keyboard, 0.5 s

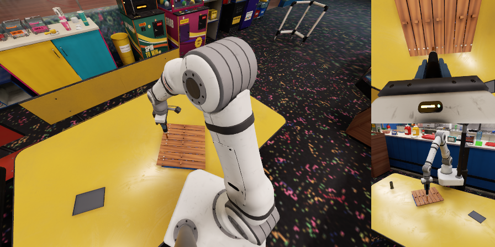R -122 589 407, 0 100 0, -8 0 -100, 29. Base. Head 22 55. Camera 785, 0 82 58, 100 0 0

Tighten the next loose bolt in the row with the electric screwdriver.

> x29
